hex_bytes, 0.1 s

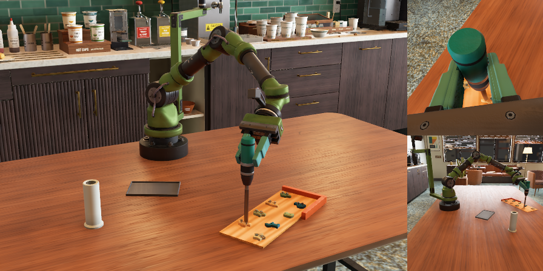R 104 422 1163, -39 53 -75, -89 0 46, 33. Camera 605, 0 30 95, 100 0 0

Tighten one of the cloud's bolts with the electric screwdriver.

800800800800800800FFF
